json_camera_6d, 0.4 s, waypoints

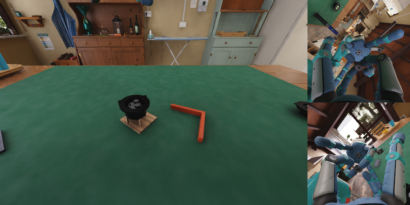R -22 -237 143, -100 4 -4, 1 82 57, 30, tips 0 -22 112, 92 0 112, 0 21 111, -95 0 110. L -10 -237 142, 100 -3 5, -6 -58 82, 12, tips 0 13 110, 75 0 121, 0 -13 110, -85 0 118. Base. Head -3 35. Camera 286, 0 -82 -58
{"right": {"position": [-0.022, -0.237, 0.143], "rotation": [-0.057, -0.572, 0.818, 0.008, 0.819, 0.573], "gripper": 0.030, "thumb": [0.000, -0.022, 0.112], "index": [0.092, 0.000, 0.112], "middle": [0.000, 0.021, 0.111], "ring": [-0.095, 0.000, 0.110]}, "left": {"position": [-0.010, -0.237, 0.142], "rotation": [0.000, 0.817, 0.577, -0.055, -0.576, 0.816], "gripper": 0.012, "thumb": [0.000, 0.013, 0.110], "index": [0.075, 0.000, 0.121], "middle": [0.000, -0.013, 0.110], "ring": [-0.085, 0.000, 0.118]}, "base": [0.000, 0.000, 0.000], "head": [-0.058, 0.612]}

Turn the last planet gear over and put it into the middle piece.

{"right": {"position": [-0.003, -0.238, 0.145], "rotation": [-0.056, -0.573, 0.817, 0.009, 0.818, 0.575], "gripper": 0.029, "thumb": [0.000, -0.022, 0.112], "index": [0.095, 0.000, 0.109], "middle": [0.000, 0.021, 0.111], "ring": [-0.097, 0.000, 0.108]}, "left": {"position": [-0.015, -0.237, 0.142], "rotation": [0.000, 0.817, 0.577, -0.055, -0.576, 0.816], "gripper": 0.000, "thumb": [0.000, 0.005, 0.104], "index": [0.076, 0.000, 0.121], "middle": [0.000, 0.001, 0.102], "ring": [-0.085, 0.000, 0.118]}, "base": [0.000, 0.000, 0.000], "head": [-0.057, 0.612]}
